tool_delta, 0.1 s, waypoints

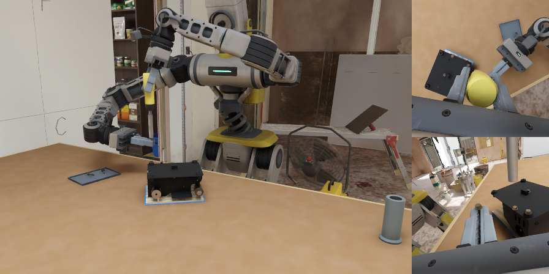R -185 292 1142, 97 13 -21, -21 -1 -98, 4. L -177 103 1077, -32 94 -11, -34 0 94, 34. Base. Camera 418, 0 23 97, 100 0 0

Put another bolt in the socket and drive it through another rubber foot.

R499500499500499501497 L488551491500501500490 B500500500
